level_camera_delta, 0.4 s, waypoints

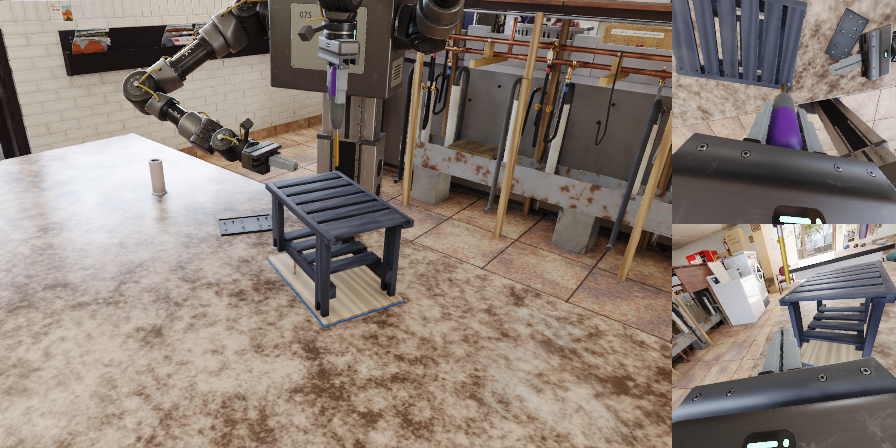R -99 439 1220, 86 9 -50, -50 0 -86, 2. L 8 238 1126, -1 100 0, -42 -1 91, 32. Base. Camera 624, 1 44 90, 100 -3 0

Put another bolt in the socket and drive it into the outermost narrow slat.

R499500500500500500498 L411484513500500500468 B500500500
